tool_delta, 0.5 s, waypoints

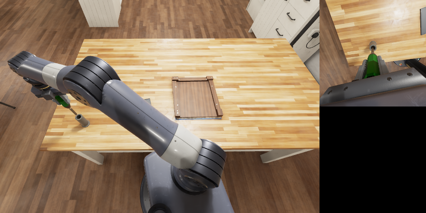R -446 577 372, 0 100 -1, 99 0 16, 30. Base. Camera 1580, 0 86 51, 100 0 0

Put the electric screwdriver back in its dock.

R498500521500500500471 B500500500
